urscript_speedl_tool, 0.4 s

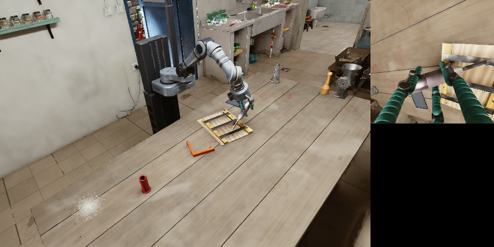R 299 758 1141, 32 92 21, -29 31 -90, 52. Base. Camera 1657, -6 58 81, 99 10 0

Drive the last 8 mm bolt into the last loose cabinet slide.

speedl(in_tool([-0.167, 0.135, -0.034, -0.20, -0.26, -0.26]), a=5)
rq_move(230)
set_base([0.000, 0.000, 0.000])
